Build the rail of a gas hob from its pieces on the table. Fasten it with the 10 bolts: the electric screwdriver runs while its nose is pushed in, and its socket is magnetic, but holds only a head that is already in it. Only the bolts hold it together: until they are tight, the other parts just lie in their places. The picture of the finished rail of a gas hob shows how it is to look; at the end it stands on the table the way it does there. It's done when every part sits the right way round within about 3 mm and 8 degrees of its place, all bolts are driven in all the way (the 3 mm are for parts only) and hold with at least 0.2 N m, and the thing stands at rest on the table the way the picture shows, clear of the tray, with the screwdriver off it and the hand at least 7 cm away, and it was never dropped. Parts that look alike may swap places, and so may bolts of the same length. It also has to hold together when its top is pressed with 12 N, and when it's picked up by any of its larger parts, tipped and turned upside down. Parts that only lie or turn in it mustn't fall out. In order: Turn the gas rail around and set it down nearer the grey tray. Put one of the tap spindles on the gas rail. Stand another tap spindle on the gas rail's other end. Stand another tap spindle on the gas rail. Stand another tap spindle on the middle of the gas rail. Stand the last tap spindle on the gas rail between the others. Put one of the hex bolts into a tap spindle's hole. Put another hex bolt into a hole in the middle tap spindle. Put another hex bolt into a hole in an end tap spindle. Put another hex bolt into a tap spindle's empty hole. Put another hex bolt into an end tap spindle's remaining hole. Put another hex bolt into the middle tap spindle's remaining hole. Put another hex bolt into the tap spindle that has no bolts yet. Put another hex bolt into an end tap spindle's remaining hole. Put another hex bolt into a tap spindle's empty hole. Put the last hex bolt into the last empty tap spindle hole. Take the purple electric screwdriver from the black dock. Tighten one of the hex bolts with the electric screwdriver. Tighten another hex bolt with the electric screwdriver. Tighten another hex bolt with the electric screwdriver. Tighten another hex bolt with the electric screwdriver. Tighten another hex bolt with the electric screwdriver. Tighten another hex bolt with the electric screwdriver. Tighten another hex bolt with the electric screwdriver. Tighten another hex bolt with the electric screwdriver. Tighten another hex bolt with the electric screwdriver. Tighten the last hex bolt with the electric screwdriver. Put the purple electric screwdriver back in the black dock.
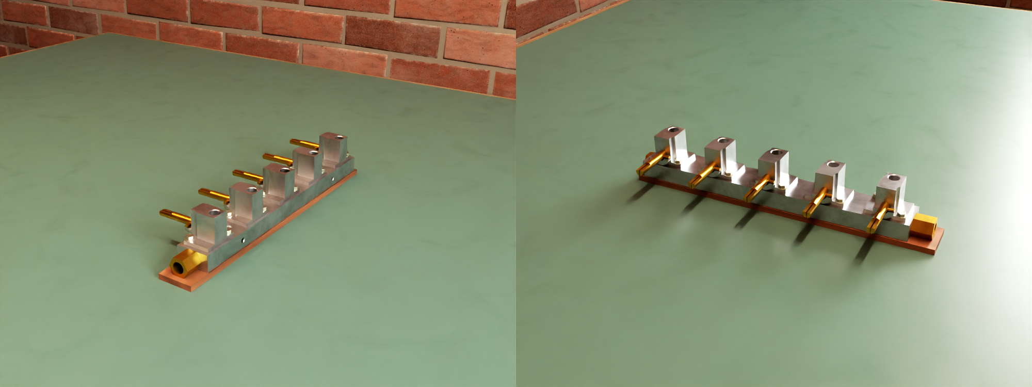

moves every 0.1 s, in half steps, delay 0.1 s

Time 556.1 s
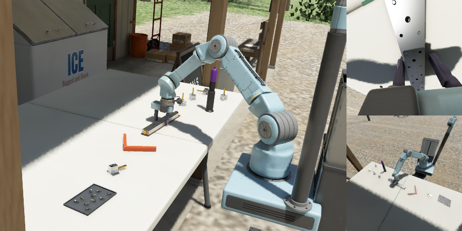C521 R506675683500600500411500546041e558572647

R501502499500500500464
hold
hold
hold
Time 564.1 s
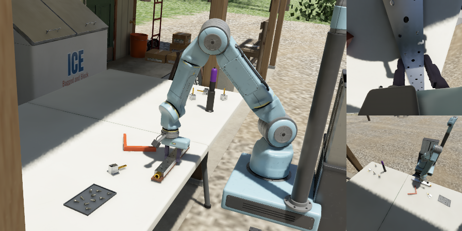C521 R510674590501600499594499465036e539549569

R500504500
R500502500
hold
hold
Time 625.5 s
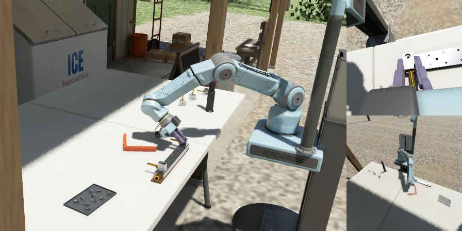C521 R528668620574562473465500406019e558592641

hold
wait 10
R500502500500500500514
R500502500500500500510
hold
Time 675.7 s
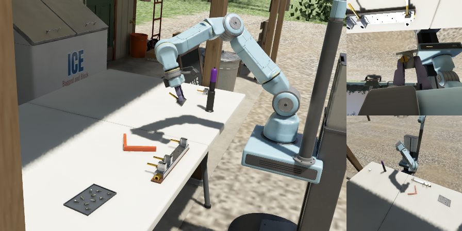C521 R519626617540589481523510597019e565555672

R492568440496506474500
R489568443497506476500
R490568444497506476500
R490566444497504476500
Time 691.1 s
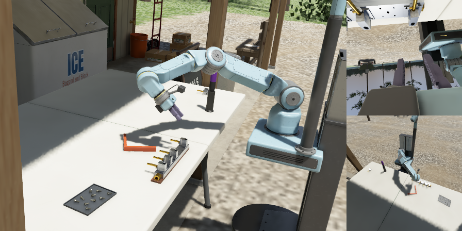C521 R520641612570570485517504598038e550590665

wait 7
R500498503
R505492514501498504500
R510486532501494510500
R513478556501490513500
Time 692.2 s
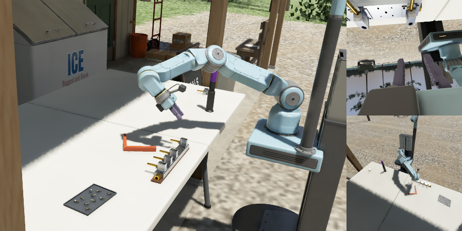C521 R521640614568572486516504599038e551589667

R516478577501488513500
R522480593502484511500
R526486601502482509500e532444571
R526494603502482509500
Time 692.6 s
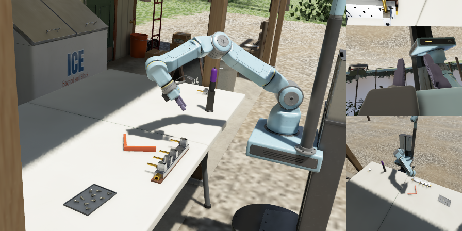C521 R525635631562578493505505600038e556576679

R527500605501484507500
R527500605501482504500
R526498606501482504500e537468559
R521498605501482504500
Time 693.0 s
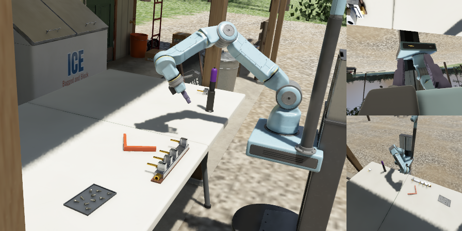C521 R531635654559581501492504600038e563566693

R521500605503482503500
R522500602503482503500
R523502600503482503500e537474544
R524500599503482503500
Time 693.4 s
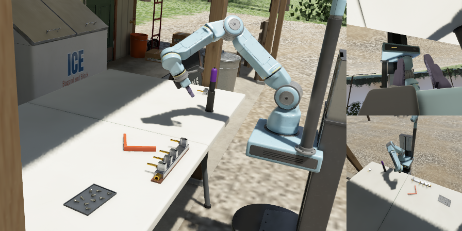C521 R535635676556582509479503598038e572560704

R526498601503482503500
R524498602504482502500
R522500602504482502500e539482535
R524500602504482502500
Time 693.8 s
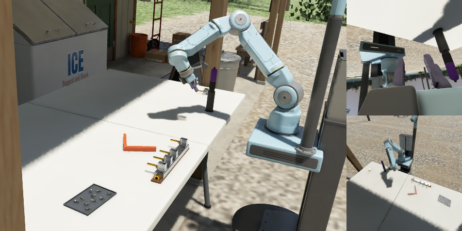C521 R541635698552583518466501594038e580554712

R527498605503482500500
R526498603503482500500
R521500605503482500500e537490532
R521502605504482502500
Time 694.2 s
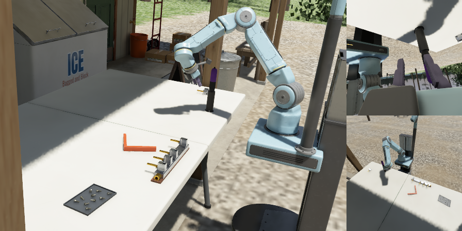C521 R546635721549583527454499589038e589550719

R523502603504482502500
R526500603504482499500
R526502603504484499500e528498528
R526500601504484499500
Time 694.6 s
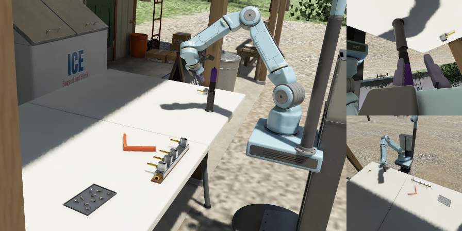C521 R551635744545582535442497582038e596549725

R527498599506482497500
R526498601506482497500e528502526
R526498603506482497500
R527500605506482497500
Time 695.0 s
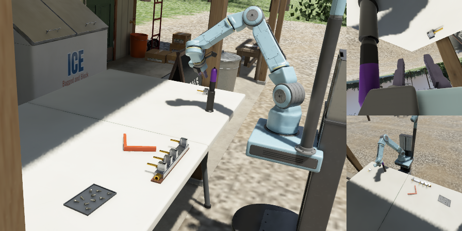C521 R558635769541580544431495572038e603549732

R526502603506482497500
R524504605504482496500e521514535
R522506602506482495500
R520520597509480495500
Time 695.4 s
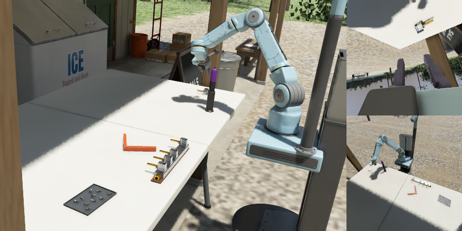C521 R562636788537577551423495563038e607551737

R519536587512476492500e507530537
R519558572515476489500
R514574552515476489500
R507584534516476488500
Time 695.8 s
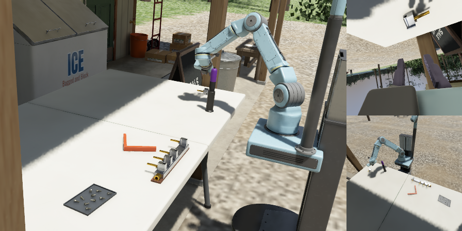C521 R567645806533570564413495549038e608557745

R503584524516478488500e467550529
R499576517515482489500
R501564513510486491500
R501548510507490493500
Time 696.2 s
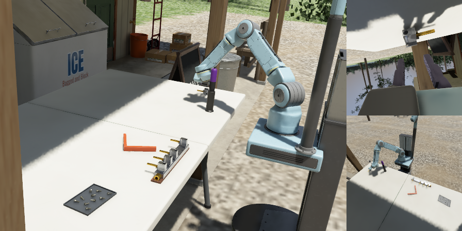C521 R568662811528560575407499536038e602567751

R504536510
R502526509501498499500
R503518506
R501512504
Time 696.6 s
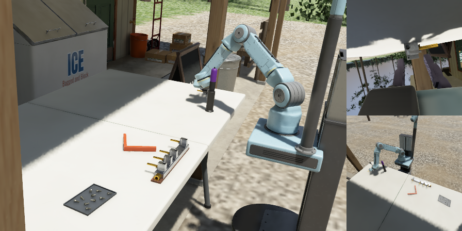C521 R568669813527557577405500533038e598574754

R501510504e504510507
hold
R501502501
hold
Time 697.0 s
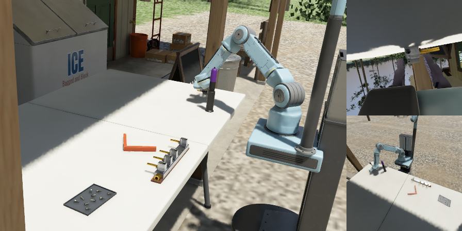C521 R568671814527557577405500532038e598576755

R500500500
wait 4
R500502500
R500508503
R503514506
R501514507
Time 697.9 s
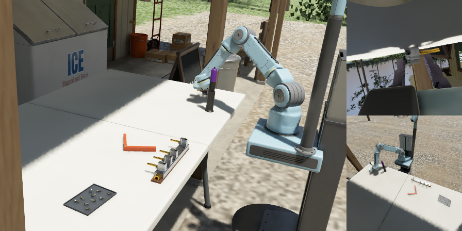C521 R568672815527557577405500532038e598576755

R501514507
R498512507
R497510505
R497504503
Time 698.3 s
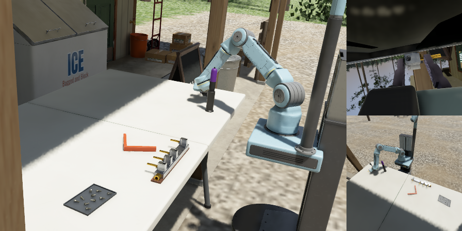C521 R568675816527557577405500533038e598579756

hold
R500500500501500499462
hold
hold
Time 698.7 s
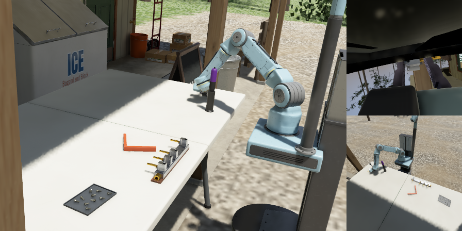C521 R568675816527557578405501532029e597580756

hold
hold
hold
hold
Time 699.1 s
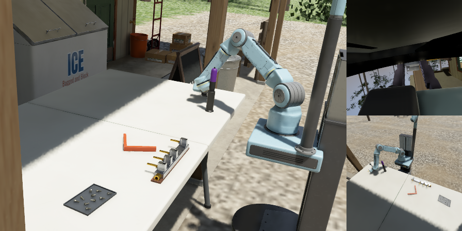C521 R568675816527557578405501533028e597580756

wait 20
R500492500
R500476500
R500460500
R501446499e519464488
R501438499
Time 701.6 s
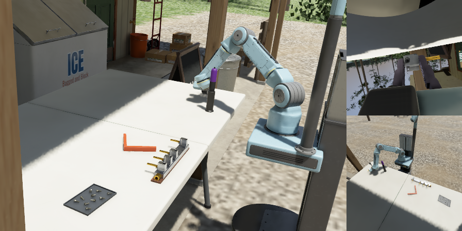C521 R568669816527557578405501532028e599574754

R500436500
R499436501
R499434501499502501500
R499434501494502503500
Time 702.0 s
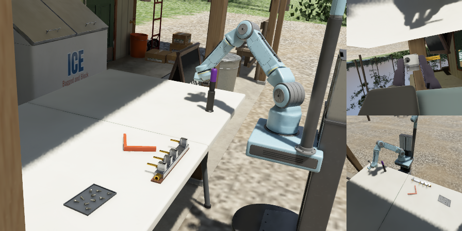C521 R568657816527557578405501532028e602567751

R500440500484500506500e542462489
R503450500474500510500
R503462500465500512500
R497476500464500514500
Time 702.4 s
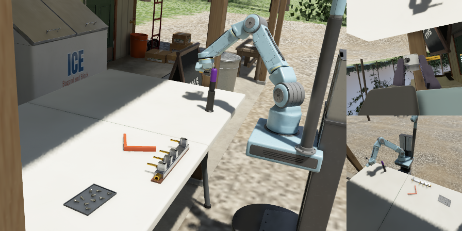C521 R568643816524569568406500533028e612558748

R499486501470500514500
R499492501478500509500
hold
hold
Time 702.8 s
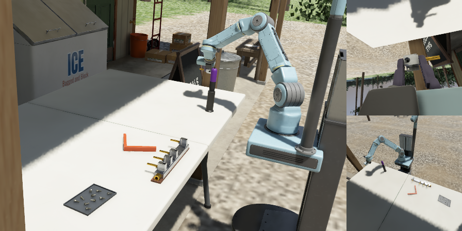C521 R568640816518582554406500533028e618557750

hold
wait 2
B500501500
B500505500
B500510500
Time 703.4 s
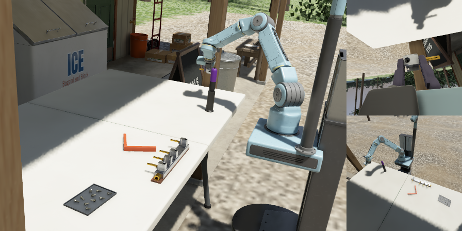C521 R568640816518583553406500533028e618558750

B500516500
R500498500 B500522500
B500528500
B500533500
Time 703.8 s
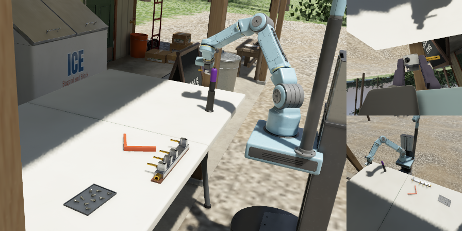C521 R565640809518583553406500533028e615558744

B500538500
B500543500
B500547500
B500551500
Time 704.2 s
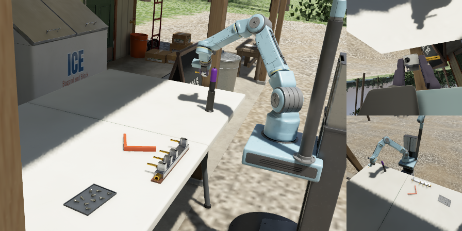C521 R559640793518583553406500533028e610558729

B499555500
B499559500
B501562500
B501564500
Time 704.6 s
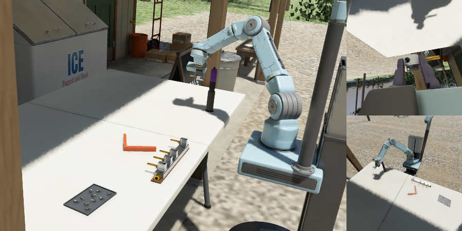C521 R551640770518583553406500533028e602558707

B499567500
B499569500
B500570500
B500572500
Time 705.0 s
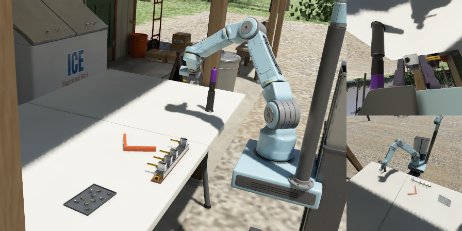C521 R540640743518583553406500533028e591558680

B500572500
B500572500
B500572500
B500570500
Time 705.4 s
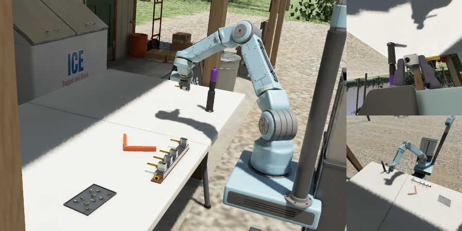C521 R529640713518583553406500533028e580558651

B500569499
B500569499
B500567500
B500563500
